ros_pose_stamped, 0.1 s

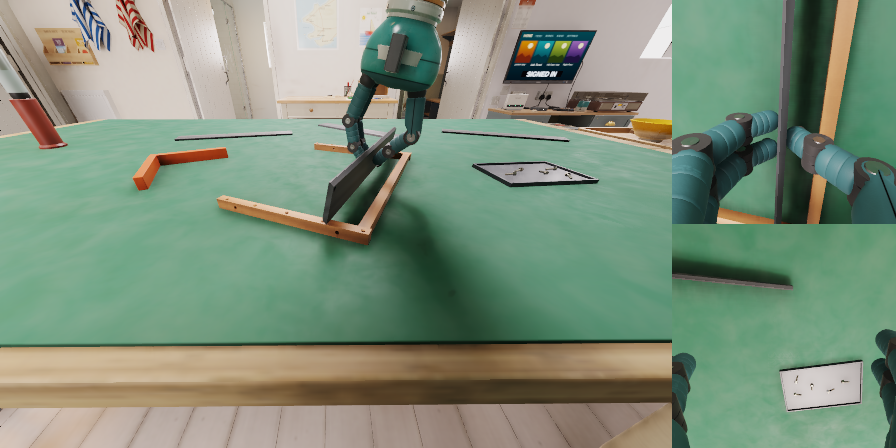R 399 -401 164, 0 0 -100, 0 100 0, 126, tips 0 -75 146, 12 74 147, -12 74 147. L 511 -59 46, 8 17 -98, -40 -90 -19, 3, tips 0 9 144, 12 -11 146, -12 -11 146. Base. Camera 181 -1 138, 84 -1 -54, -1 -100 0
right_pose: {position: {x: 0.3993, y: -0.4009, z: 0.1637}, orientation: {x: 0.000, y: 1.000, z: 0.000, w: 0.002}}
right_gripper: {position: 0.1261}
right_thumb: {thumb_x: 0.0000, thumb_y: -0.0749, thumb_z: 0.1456}
right_index: {index_x: 0.0115, index_y: 0.0737, index_z: 0.1467}
right_middle: {middle_x: -0.0115, middle_y: 0.0737, middle_z: 0.1467}
left_pose: {position: {x: 0.5109, y: -0.0588, z: 0.0456}, orientation: {x: -0.974, y: 0.206, z: -0.021, w: 0.094}}
left_gripper: {position: 0.0034}
left_thumb: {thumb_x: 0.0000, thumb_y: 0.0090, thumb_z: 0.1436}
left_index: {index_x: 0.0115, index_y: -0.0115, index_z: 0.1460}
left_middle: {middle_x: -0.0115, middle_y: -0.0115, middle_z: 0.1460}
base: {forward: 0.0000, left: 0.0000, turn_left: 0.000}

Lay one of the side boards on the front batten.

right_pose: {position: {x: 0.3993, y: -0.4010, z: 0.1636}, orientation: {x: 0.001, y: 1.000, z: 0.001, w: 0.001}}
right_index: {index_x: 0.0115, index_y: 0.0736, index_z: 0.1468}
right_middle: {middle_x: -0.0115, middle_y: 0.0736, middle_z: 0.1468}
left_pose: {position: {x: 0.5101, y: -0.0604, z: 0.0414}, orientation: {x: -0.978, y: 0.207, z: -0.003, w: 0.010}}
left_gripper: {position: 0.0025}
left_thumb: {thumb_x: 0.0000, thumb_y: 0.0090, thumb_z: 0.1426}
left_index: {index_x: 0.0115, index_y: -0.0115, index_z: 0.1450}
left_middle: {middle_x: -0.0115, middle_y: -0.0125, middle_z: 0.1460}
base: {forward: 0.0001, left: -0.0002, turn_left: 0.000}
